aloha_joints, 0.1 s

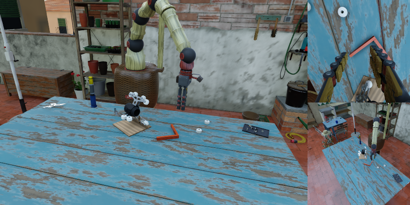R joints -44 27 30 78 -1 45 145, 492 440 190, 0 -2 -100, 98 -18 1, 50. Torso joints 273. Base. Camera 1550 519 664, -89 -21 -41, -24 97 2
[-0.766, 0.469, 0.518, 1.365, -0.009, 0.790, 2.527, 0.38, 0.273, 0.000, 0.000, 0.000]

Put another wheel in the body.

[-0.818, 0.547, 0.515, 1.304, 0.000, 0.771, 2.559, 0.38, 0.273, 0.000, 0.000, 0.000]
